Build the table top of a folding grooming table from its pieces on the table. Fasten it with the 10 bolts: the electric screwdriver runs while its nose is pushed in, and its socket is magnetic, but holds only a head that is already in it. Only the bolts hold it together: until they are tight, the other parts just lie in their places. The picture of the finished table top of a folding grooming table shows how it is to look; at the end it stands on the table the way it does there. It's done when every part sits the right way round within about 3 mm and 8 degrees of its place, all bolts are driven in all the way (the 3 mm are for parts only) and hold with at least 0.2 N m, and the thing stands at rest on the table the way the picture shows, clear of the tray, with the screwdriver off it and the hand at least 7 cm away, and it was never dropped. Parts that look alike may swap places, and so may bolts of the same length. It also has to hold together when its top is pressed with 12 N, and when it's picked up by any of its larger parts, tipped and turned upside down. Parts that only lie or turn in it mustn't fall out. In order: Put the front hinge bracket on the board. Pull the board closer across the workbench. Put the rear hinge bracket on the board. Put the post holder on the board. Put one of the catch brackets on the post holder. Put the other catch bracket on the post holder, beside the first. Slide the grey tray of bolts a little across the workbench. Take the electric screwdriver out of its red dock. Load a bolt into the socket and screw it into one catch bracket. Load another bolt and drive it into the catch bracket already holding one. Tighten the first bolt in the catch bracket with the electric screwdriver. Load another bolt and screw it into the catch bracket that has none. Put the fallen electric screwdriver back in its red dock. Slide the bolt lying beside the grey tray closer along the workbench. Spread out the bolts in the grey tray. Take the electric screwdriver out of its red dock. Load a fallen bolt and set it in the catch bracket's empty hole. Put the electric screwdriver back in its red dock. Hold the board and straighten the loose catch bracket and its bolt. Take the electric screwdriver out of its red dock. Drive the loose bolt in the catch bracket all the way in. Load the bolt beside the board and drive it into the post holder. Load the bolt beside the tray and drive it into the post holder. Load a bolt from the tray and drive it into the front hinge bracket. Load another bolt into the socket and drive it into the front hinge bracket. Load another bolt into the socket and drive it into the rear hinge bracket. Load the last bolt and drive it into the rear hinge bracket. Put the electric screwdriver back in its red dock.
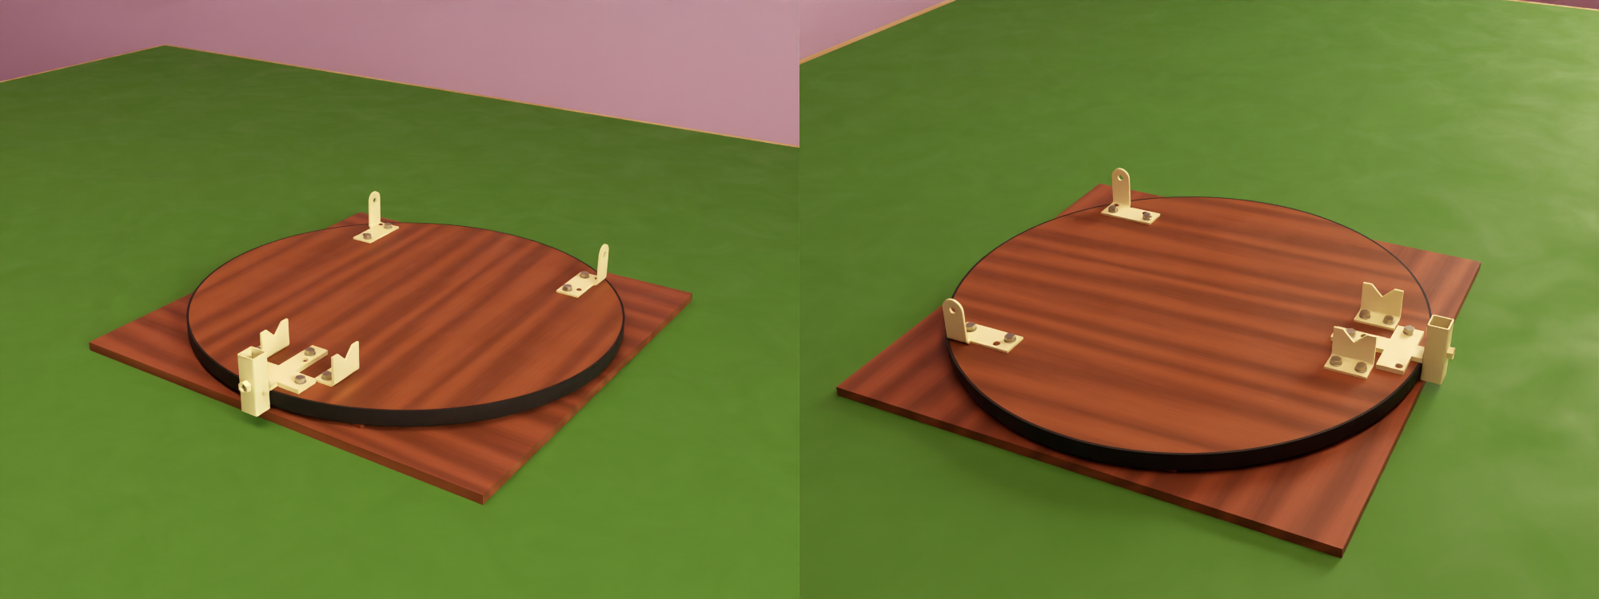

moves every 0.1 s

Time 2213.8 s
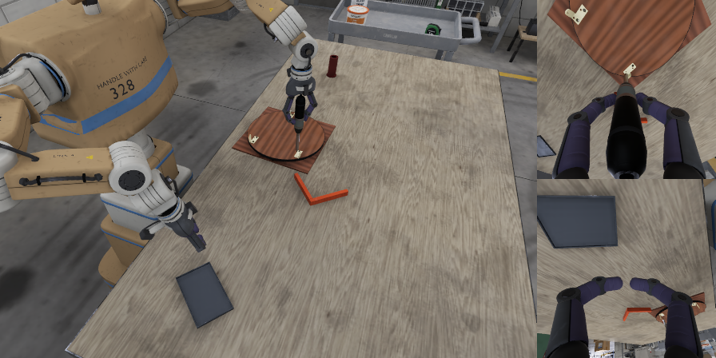C545 R456673378521595524452489587008t500487630i500512630e390590347 L522659480503600499592498540023t500520646i500480646e478577518

R491499473481483502500
R493499481486488502500
R496499490492494501500
hold
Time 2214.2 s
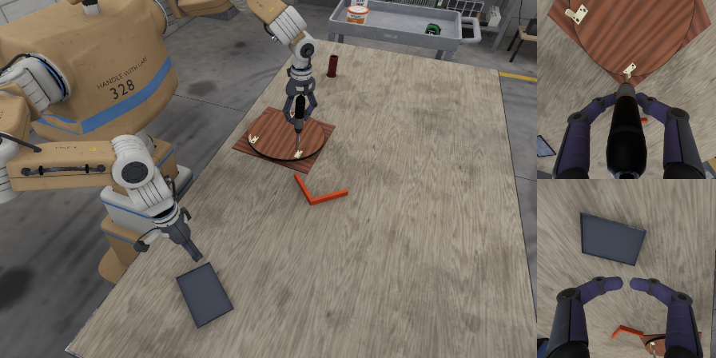C545 R453673367516599505434508574008t500487630i500512630e391587348 L522658480503600499592498540023t500520646i500480646e478577518

hold
hold
hold
hold
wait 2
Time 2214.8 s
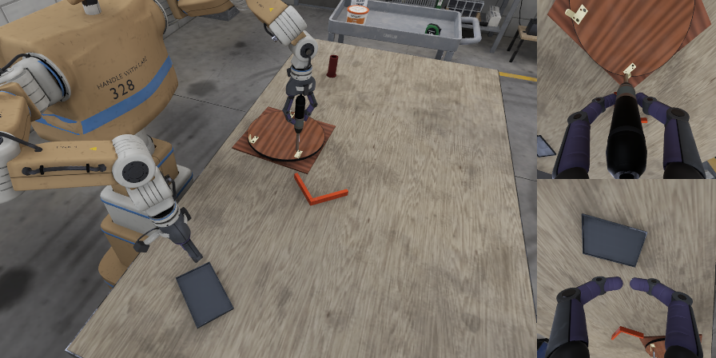C545 R453673366516599503433508574008t500487630i500512630e391587348 L522658480503600499592498540023t500520646i500480646e478577518

hold
hold
hold
hold
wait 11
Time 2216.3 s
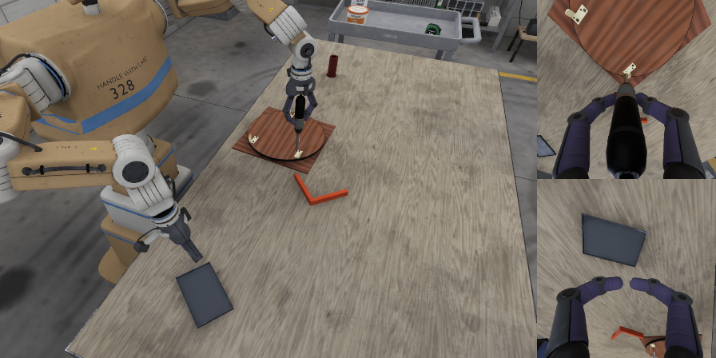C545 R453673366516599503433508574008t500487630i500512630e391587348 L522658480503600499592498540023t500520646i500480646e478577518

hold
hold
hold
hold
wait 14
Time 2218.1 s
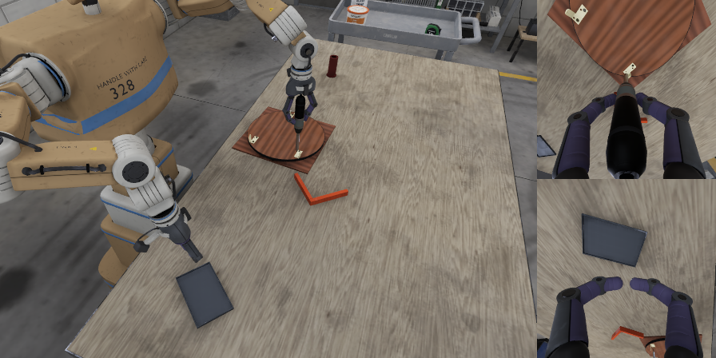C545 R453673366516599503433508574008t500487630i500512630e391587348 L522658480503600499592498540023t500520646i500480646e478577518

hold
hold
hold
hold
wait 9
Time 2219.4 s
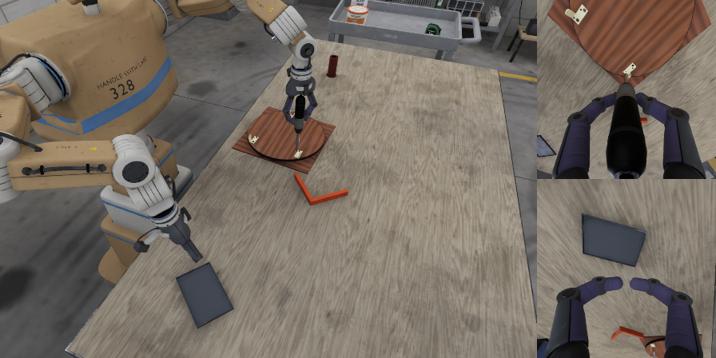C545 R453673366516599503433508574008t500487630i500512630e391587348 L522658480503600499592498540023t500520646i500480646e478577518

hold
hold
hold
hold
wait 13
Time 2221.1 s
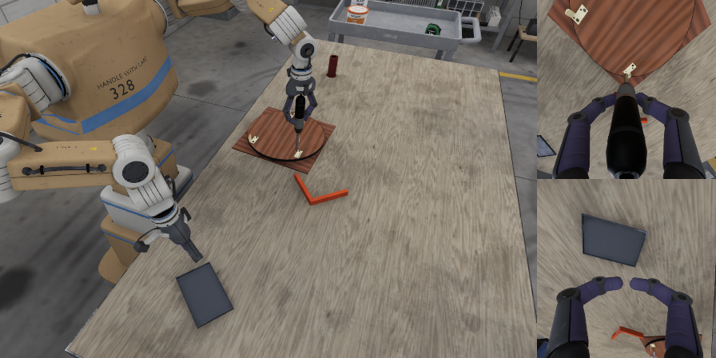C545 R453673366516599503433508574008t500487630i500512630e391587348 L522658480503600499592498540023t500520646i500480646e478577518

hold
hold
hold
hold
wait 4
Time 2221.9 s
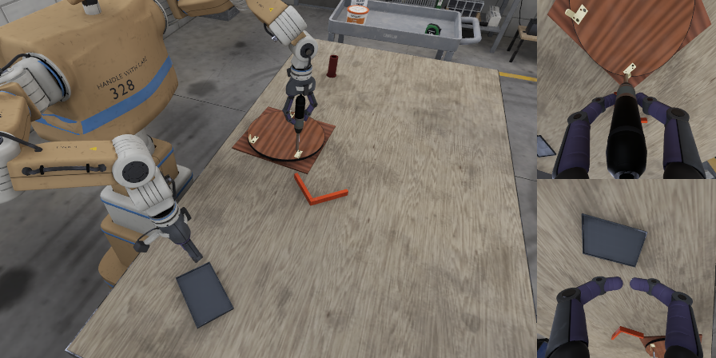C545 R453673366516599503433508574008t500487630i500512630e391587348 L522658480503600499592498540023t500520646i500480646e478577518

hold
hold
hold
hold
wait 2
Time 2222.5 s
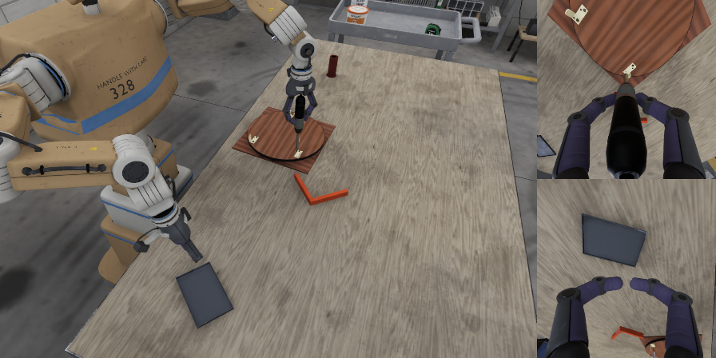C545 R453673366516599503433508574008t500487630i500512630e391587348 L522658480503600499592498540023t500520646i500480646e478577518

hold
hold
hold
hold
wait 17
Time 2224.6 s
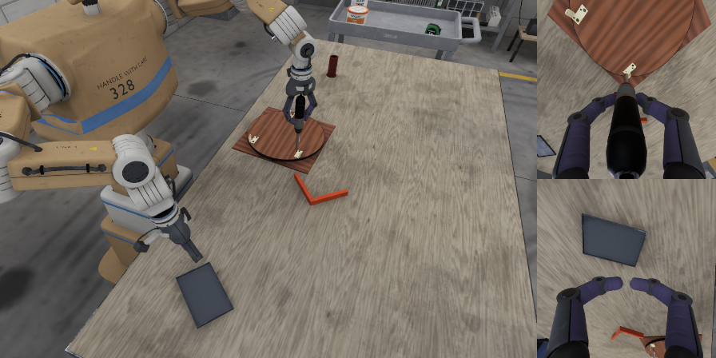C545 R453673366516599503433508574008t500487630i500512630e391587348 L522658480503600499592498540023t500520646i500480646e478577518

hold
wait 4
L498499502
L498506503
L498513504
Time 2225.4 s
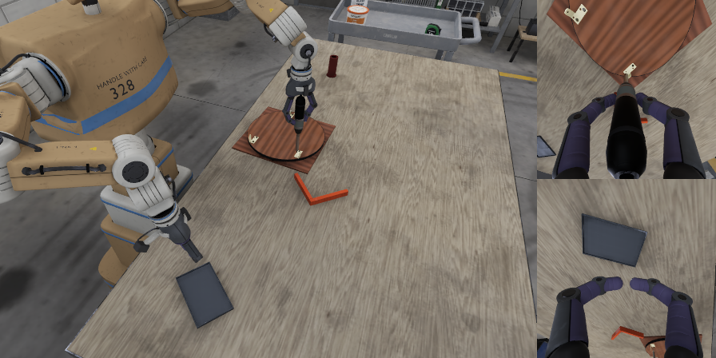C545 R453673366516599503433508574008t500487630i500512630e391587348 L522660480503600499592498540023t500520646i500480646e479577518

L498510503
L498504502
L498501501
L498500501
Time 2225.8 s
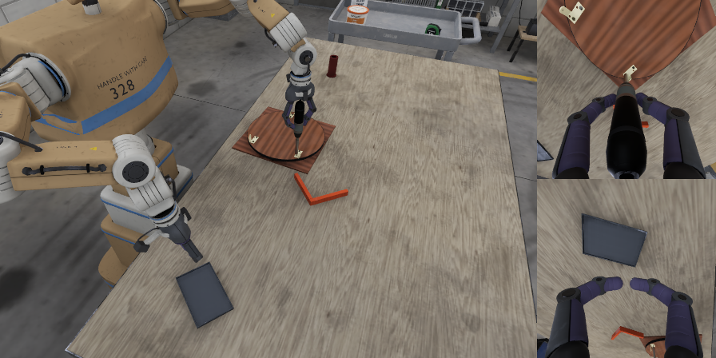C545 R453673366516599503433508574008t500487630i500512630e391587348 L522664480503600499592498540023t500520646i500480646e479579519

hold
hold
L498498502
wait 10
L498499502
L498500501
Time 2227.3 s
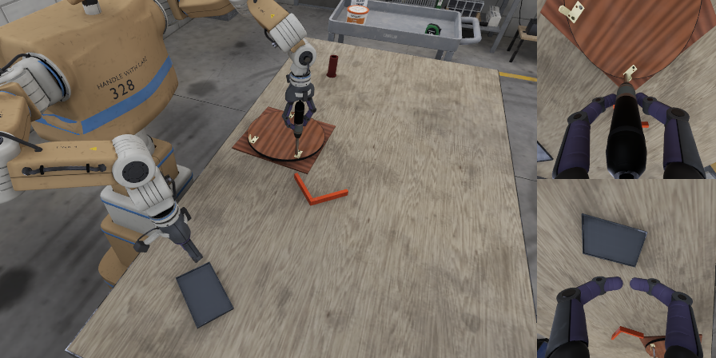C545 R453673366516599503433508574008t500487630i500512630e391587348 L522664480503600499592498540023t500520646i500480646e480580519

L498501501
L498502502
L498503502
L498503502
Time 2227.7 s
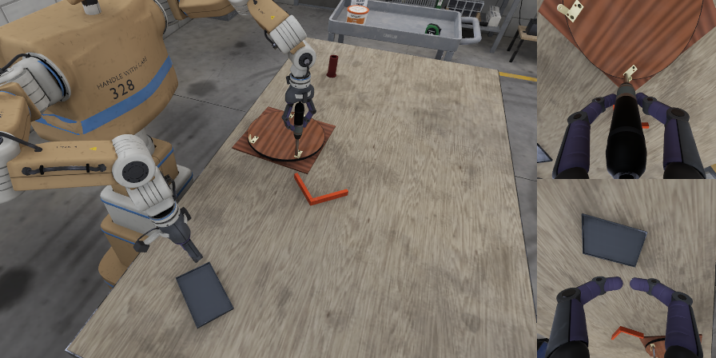C545 R453673366516599503433508574008t500487630i500512630e391587348 L522665480503600499592498540023t500520646i500480646e480580518

L498503502
L498503503
L498503503
L498504502
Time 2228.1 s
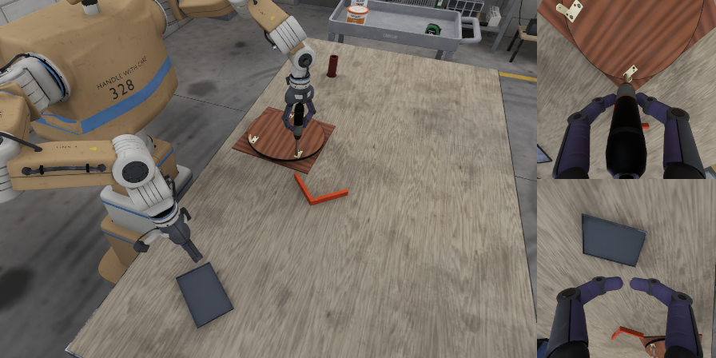C545 R453673366516599503433508574008t500487630i500512630e391587348 L522666480503600499592498540023t500520646i500480646e480581519

L498504502
hold
L499504502
hold
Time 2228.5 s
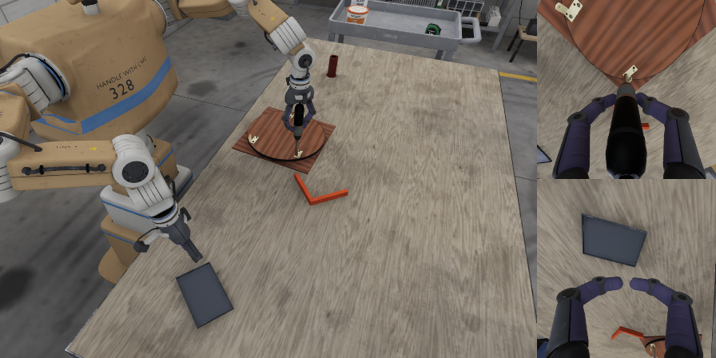C545 R453673366516599503433508574008t500487630i500512630e391587348 L522666480503600499592498540023t500520646i500480646e480581518

L498504503
L498504503
L498504502
L498505502
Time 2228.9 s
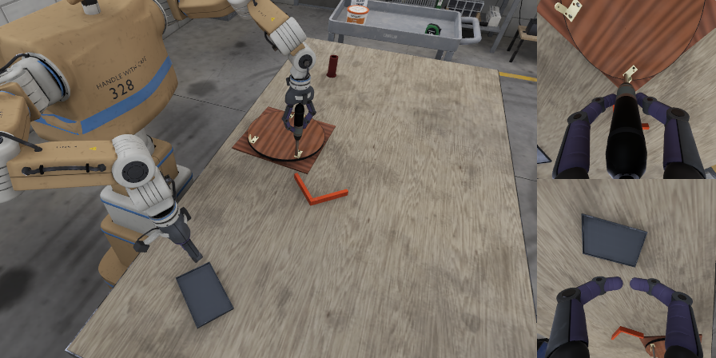C545 R453673366516599503433508574008t500487630i500512630e391587348 L522666480503600499592498540023t500520645i500480646e480581518

hold
hold
L498505503
hold
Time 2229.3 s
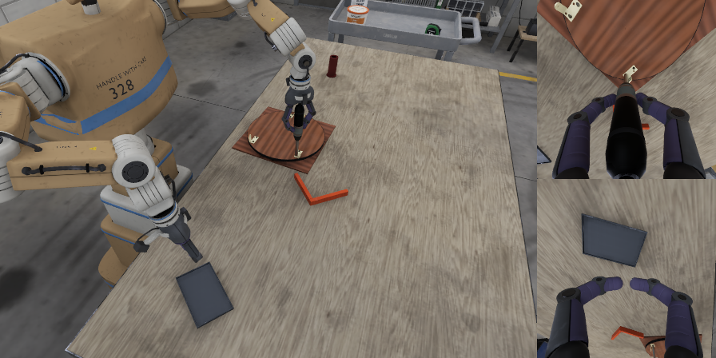C545 R453673366516599503433508574008t500487630i500512630e391587348 L522666480503600499592498540023t500520645i500480646e480581518

L499506503
hold
L498506502
hold
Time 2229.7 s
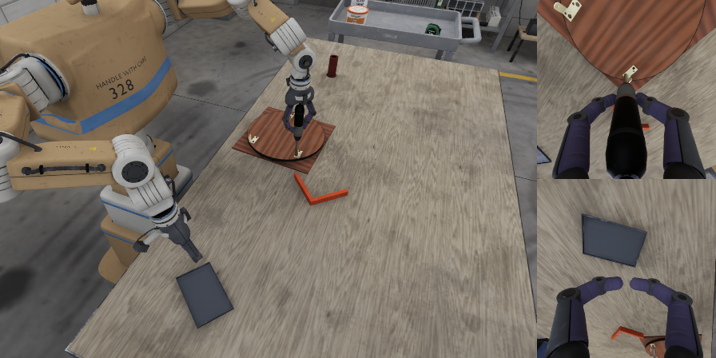C545 R453673366516599503433508574008t500487630i500512630e392587348 L522667480503600499592498540023t500520645i500480646e480582518

hold
L499507503
hold
Li500535483
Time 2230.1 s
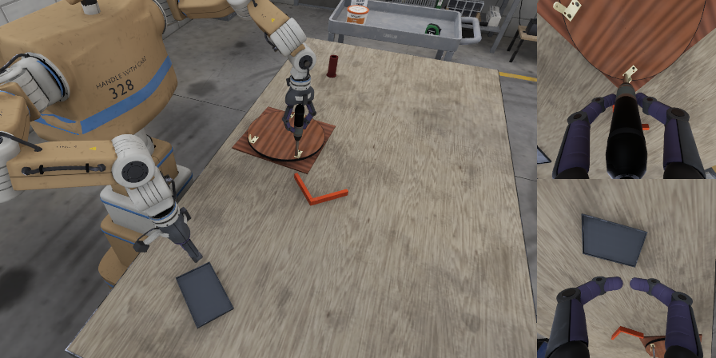C545 R453673366516599503433508574008t500487630i500512630e392587348 L522667480503600499592498540023t500520645i500480646e480582518

L498507502
hold
hold
hold
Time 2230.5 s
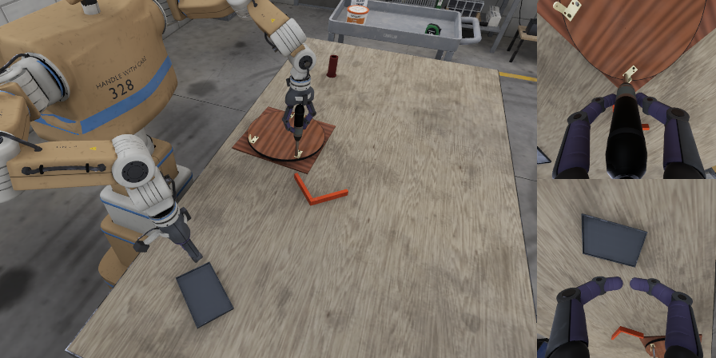C545 R453673366516599503433508574008t500487630i500512630e392587348 L522667480503600499592498540023t500520645i500480646e480582518

hold
hold
hold
hold
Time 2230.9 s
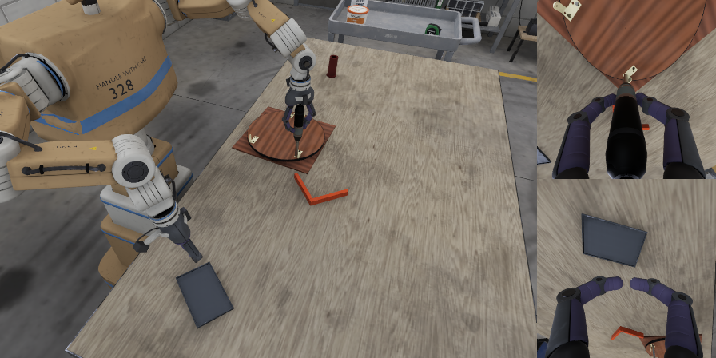C545 R453673366516599503433508574008t500487630i500512630e392587348 L522667480503600499592498540023t500520645i500480646e480582518

hold
hold
hold
hold
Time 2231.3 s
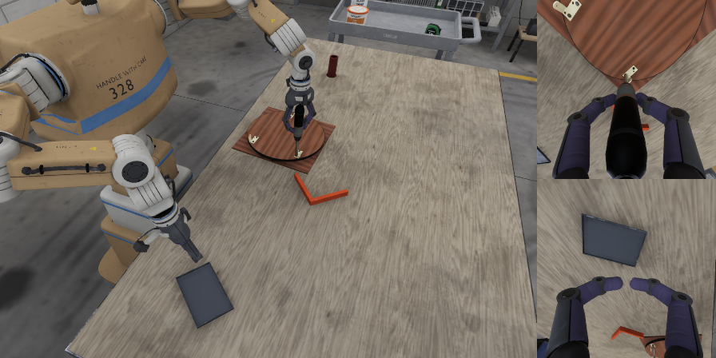C545 R453673366516599503433508574008t500487630i500512630e392587348 L522667480503600499591498540023t500520645i500480646e480582518

hold
hold
hold
hold
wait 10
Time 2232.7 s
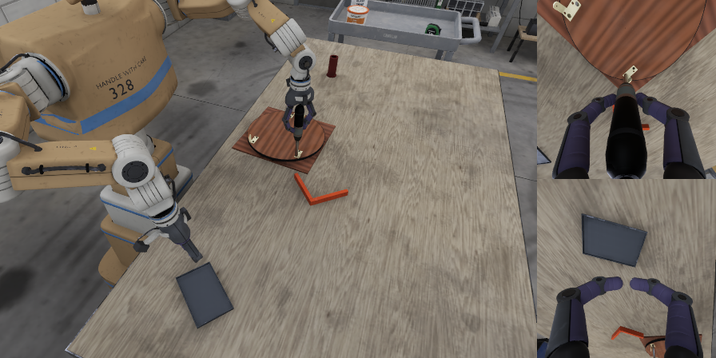C545 R453673366516599503433508574008t500487630i500512630e392587348 L522667480503600499592498540023t500520645i500480646e480582518

hold
hold
hold
hold
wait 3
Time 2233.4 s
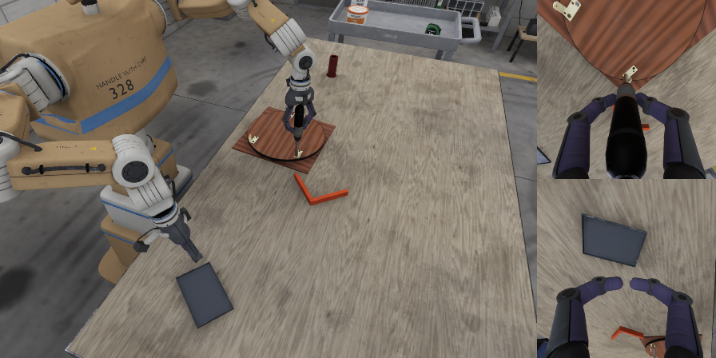C545 R453673366516599503433508574008t500487630i500512630e392587348 L522667480503600499592498540023t500520645i500480646e480582518

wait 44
L498503502
L499501502
L499497502
L498492502
L497487502
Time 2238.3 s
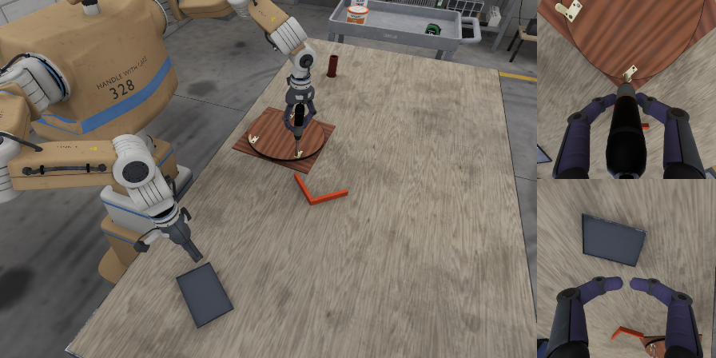C545 R453673366516599503433508574008t500487630i500512630e391587348 L522666480503600499592498540023t500520645i500480646e480581518

L497480502i500535482
L493475504
L489473508
L485474515
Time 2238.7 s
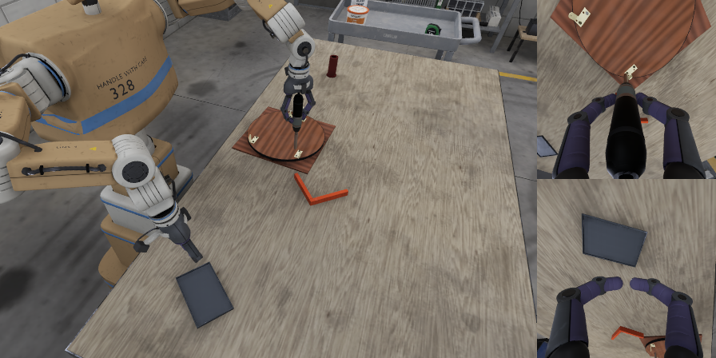C545 R453673366516599504433508574008t500487630i500512630e391587348 L520656481503600499592498540023t500520646i500480646e479574522

L482476519
L483482519
L485489515
L491495509
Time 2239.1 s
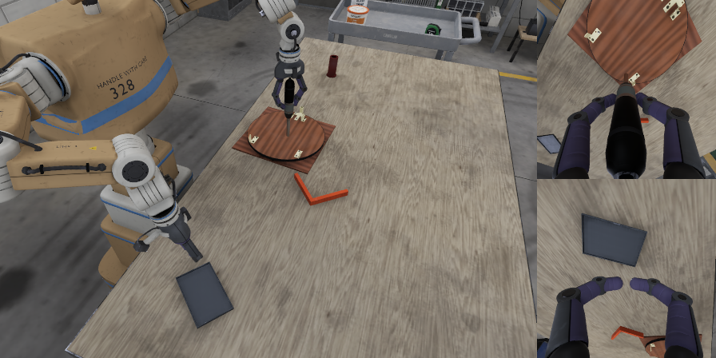C545 R453673366516599503433508574008t500487630i500512630e391587348 L513649488503600498592497540023t500520646i500480646e479568533

hold
hold
hold
hold
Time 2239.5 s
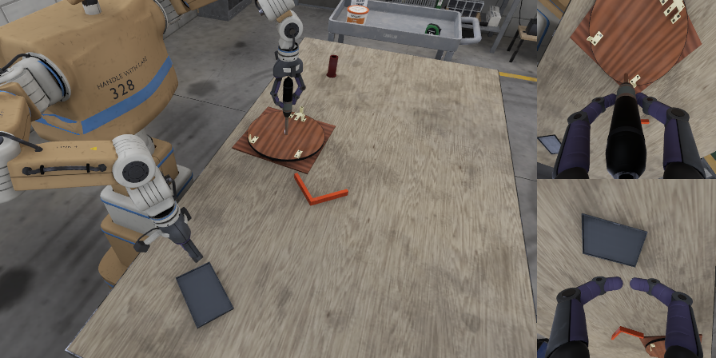C545 R453673366516599503433508574008t500487630i500512630e391587348 L513649489503600499592498540023t500520646i500480646e479567534

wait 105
Li500535481
hold
hold
hold
hold
hold
hold
hold
hold
hold
hold
hold
hold
hold
hold
hold
hold
hold
hold
hold
hold
hold
hold
hold
hold
L500495503
L503490505500498500500
L507484507500496500500
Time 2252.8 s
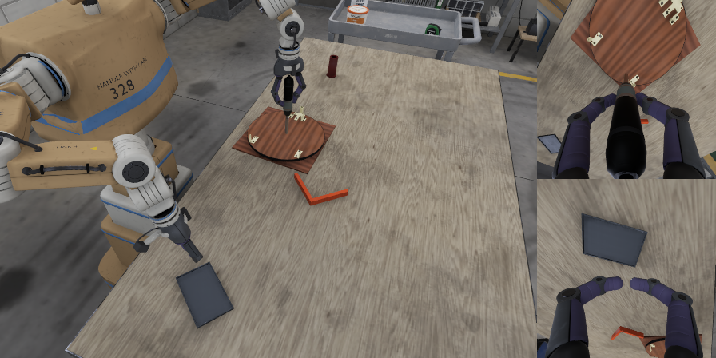C545 R453673366516599503433508574008t500487630i500512630e391587348 L513648489503600499591498540023t500520646i500480646e479567534

L510479509499495500500
L510479509499496500500e493490493
L508482507500497500500
L504487505500497500500e494493491
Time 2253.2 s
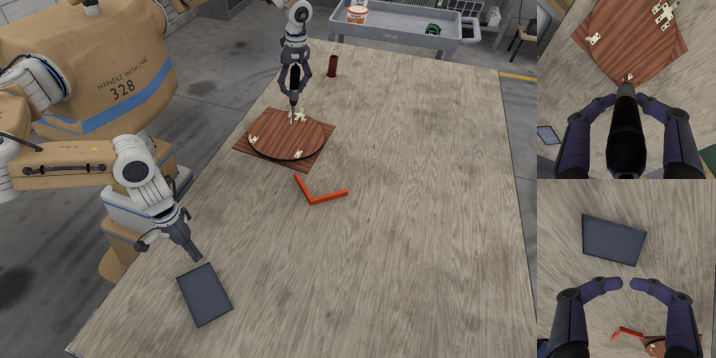C545 R453673366516599503433508574008t500487630i500512630e391587348 L518640492502600498588499547023t500520646i500480646e476563533

hold
hold
hold
hold
hold
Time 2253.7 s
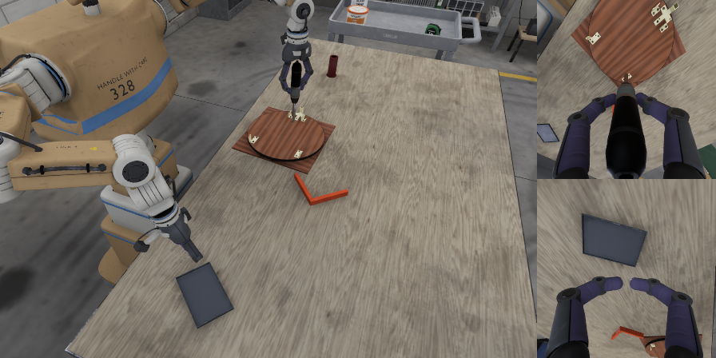C545 R453673366516599503433508574008t500487630i500512630e391587348 L519638493502600498588499548023t500520646i500480646e476561532

B500502500
B500507500
B500513500
B500521500
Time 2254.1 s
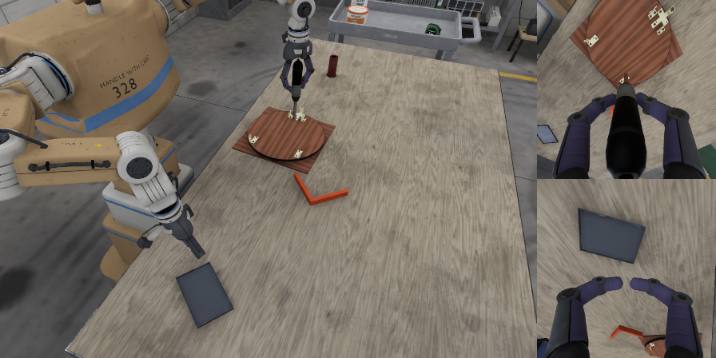C545 R454673370516599504433508574008t500487630i500512630e392587351 L520638496502600498588499548023t500520646i500480646e477561535

B500529500
B500535500
B500541500
B500547501
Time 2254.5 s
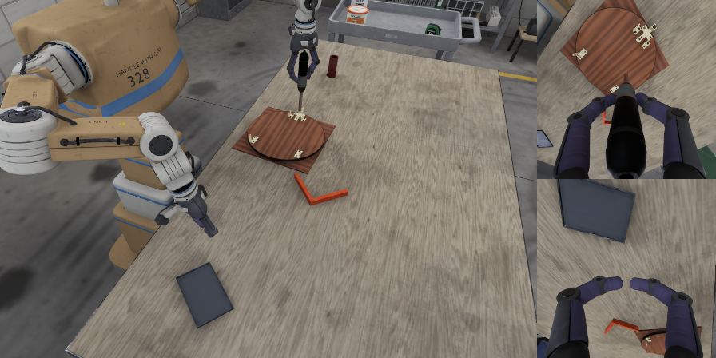C545 R460673385516599503433508574008t500487630i500512630e398587365 L526638512502600498588499548023t500520646i500480646e482561550

L499498502 B500552501
B500558500
B500562500
B500566501
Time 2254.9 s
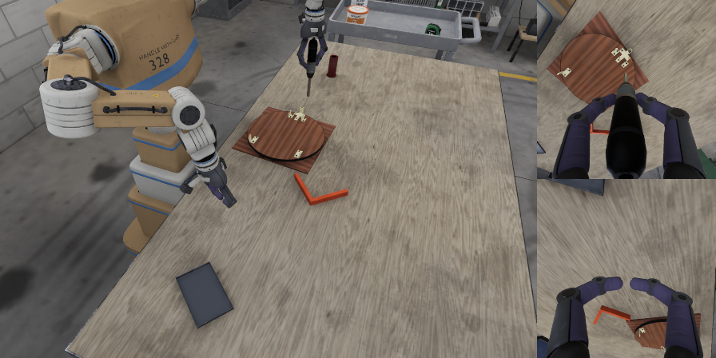C545 R470673410516599504433508574008t500487630i500512630e407587388 L536638536502600498588499548023t500520646i500480646e491561573

B500569501
B500569500
B500570500
B500573501
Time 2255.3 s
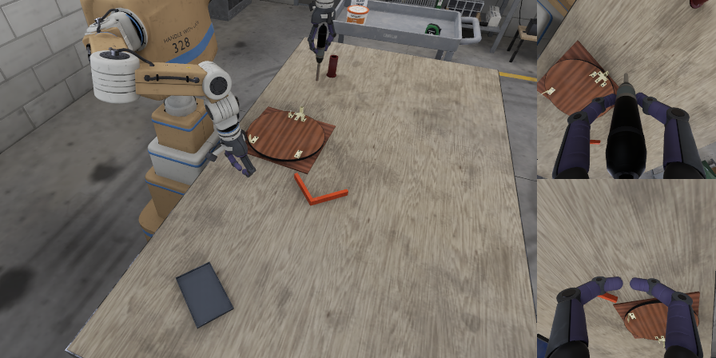C545 R481673438516599504433508574008t500487630i500512630e418587416 L547638565502600498588499548023t500520646i500480646e502561601

B500571501
B500569500
B500568500
B499564501
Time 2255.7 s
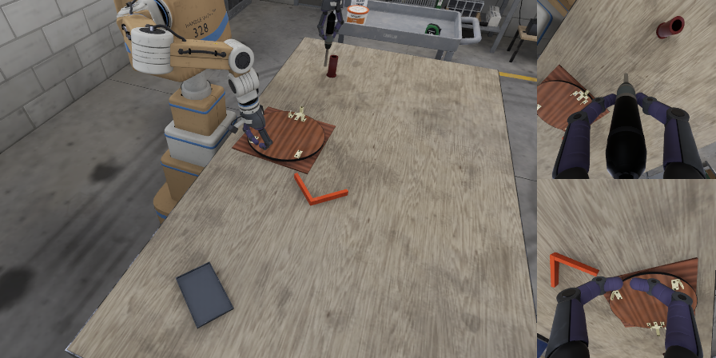C545 R493673467516599503433508574008t500487630i500512630e430587445 L558638594502600498588499548023t500520646i500480646e514561630

B499560501
B500557500
B500553500
Lt500477490 B500548500
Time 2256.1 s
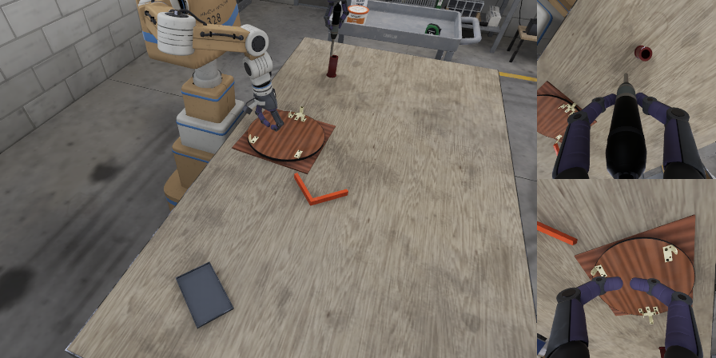C545 R501673490516599503433508574008t500487630i500512630e439587469 L567639617502600498587499548023t500520646i500480646e522561653

B500542500
B500536500
B500528500
B500520500
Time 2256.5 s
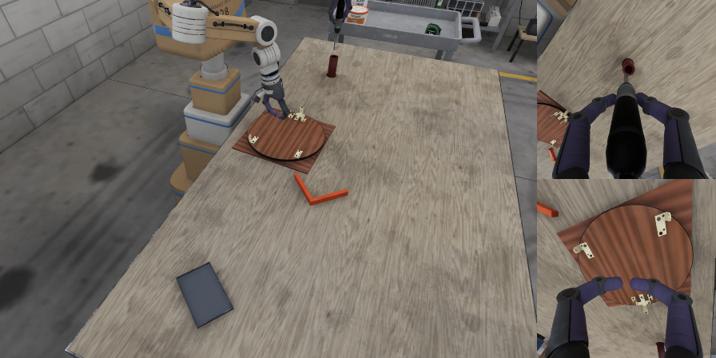C545 R507673504516599503433509574008t500487630i500512630e445587484 L572639631502600498587499548023t500520646i500480646e528561668

B500513500
B500506500
hold
hold
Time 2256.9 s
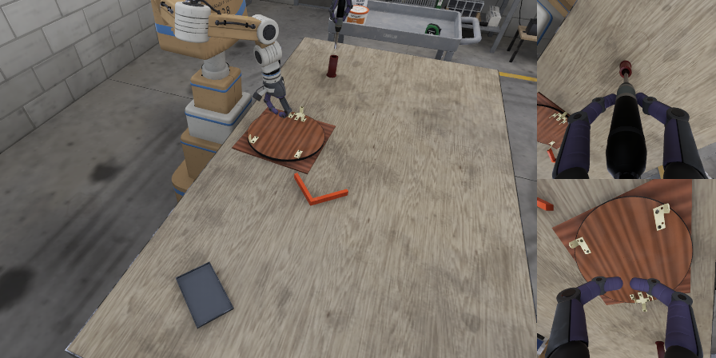C545 R507673506516599503433508574008t500487630i500512630e446587487 L573638633502600498587499548023t500520646i500480646e529561672

hold
hold
hold
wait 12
L499498501
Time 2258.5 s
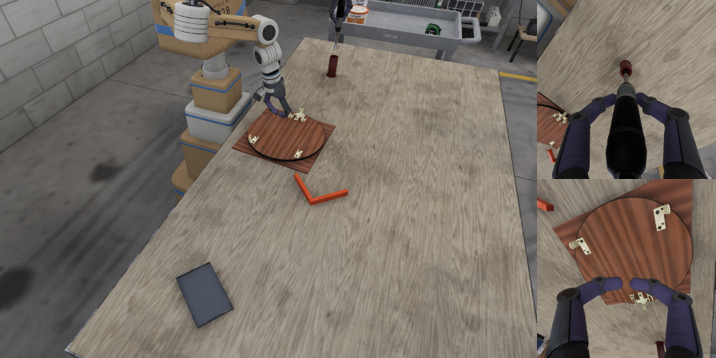C545 R507673505516599504433508574008t500487630i500512630e446587487 L572638632502600498587499548023t500520646i500480646e529561672

L499498499
L499502498
L499511499
L499513501
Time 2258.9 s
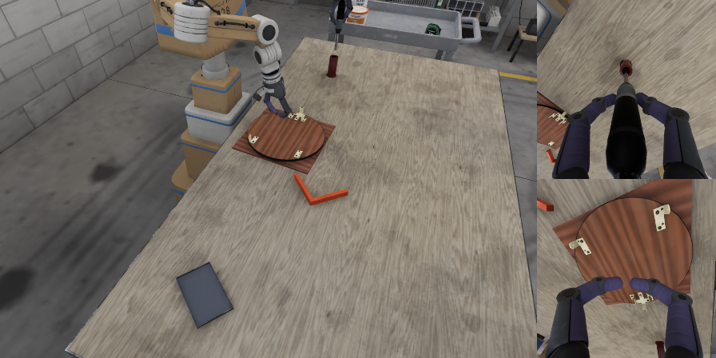C545 R507673505516599504433508574008t500487630i500512630e446587487 L573640631502600498587499548023t500520646i500480646e530563671

L499507502
hold
hold
hold
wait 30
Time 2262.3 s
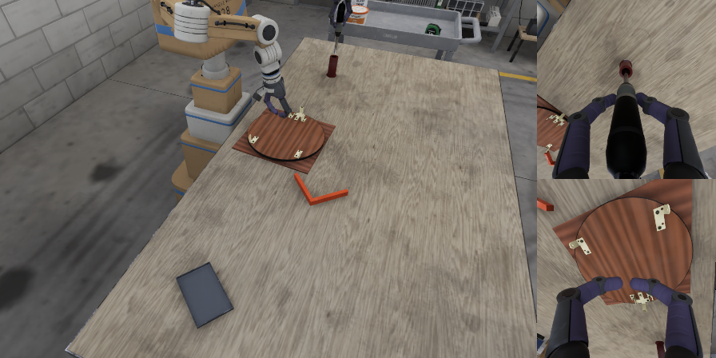C545 R507673505516599504433508574008t500487630i500512630e446587487 L573643631502600498587499548023t500520646i500480646e531564671

L498501501500501500500
L497504502
L497508502
L497512502
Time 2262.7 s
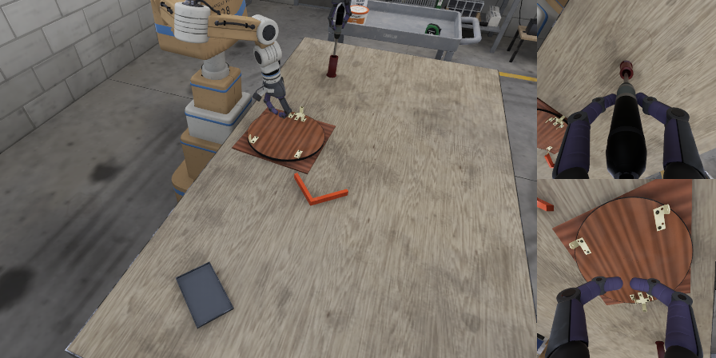C545 R507673505516599504433508574008t500487630i500512630e446587487 L572646631502600498588499548023t500520646i500480646e531565672

L498517502
L498520501
L498522502
L498522503
